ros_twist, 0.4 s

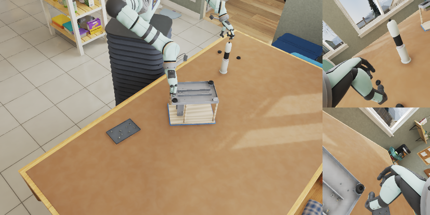R 335 -609 976, 0 0 -100, 31 -95 0, 24, tips 14 14 90, 13 64 91, 5 36 62. L 535 66 884, 0 -27 -96, -87 48 -14, 25, tips 13 -13 91, 13 -66 91, 5 -37 63. Base. Camera 521 -1576 1892, -17 67 -72, 97 25 1

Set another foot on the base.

right_twist: {linear: {x: 0.000, y: 0.000, z: 0.000}, angular: {x: 0.00, y: 0.00, z: 0.00}}
right_gripper: {position: 0.024}
right_thumb: {thumb_x: 0.000, thumb_y: 0.000, thumb_z: 0.000}
right_index: {index_x: 0.000, index_y: 0.000, index_z: 0.000}
right_middle: {middle_x: 0.000, middle_y: 0.000, middle_z: 0.000}
left_twist: {linear: {x: -0.049, y: 0.074, z: -0.141}, angular: {x: 0.57, y: 0.01, z: 0.00}}
left_gripper: {position: 0.025}
left_thumb: {thumb_x: 0.000, thumb_y: 0.000, thumb_z: 0.000}
left_index: {index_x: 0.000, index_y: 0.000, index_z: 0.000}
left_middle: {middle_x: 0.000, middle_y: 0.000, middle_z: 0.000}
cmd_vel: {linear: {x: 0.000, y: 0.000}, angular: {z: 0.000}}
